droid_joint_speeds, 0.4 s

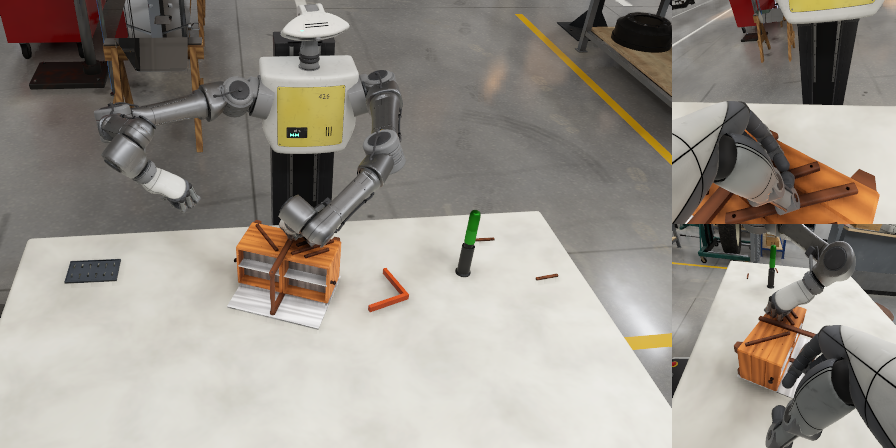R joints 51 80 -26 95 128 -98 -22, 524 -400 293, -41 7 -91, 38 92 -10, 12, tips 16 31 122, 18 71 124, 7 47 80, -11 43 71. L joints 93 12 -95 44 -47 103 84, 550 -57 159, -11 40 -91, 88 46 10, 0, tips 18 -42 123, 19 -60 123, 7 -48 68, -11 -47 60. Torso joints 653. Base. Camera 2007 -248 1333, -78 15 -60, 15 99 5

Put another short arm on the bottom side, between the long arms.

[0.00, -0.01, 0.00, -0.01, 0.00, 0.00, 0.00, 0.89, 0.000, 0.000, 0.000, 0.000, 0.000, 0.000, 0.000, 0.000, 0.000, 0.000, 0.000, 0.000, -0.01, -0.01, -0.01, -0.03, 0.00, 0.00, -0.02, 1.00, 0.000, 0.018, 0.006, -0.002, -0.014, 0.005, 0.000, 0.000, 0.003, 0.000, 0.000, 0.003, 0.000, 0.000, 0.000, 0.000]
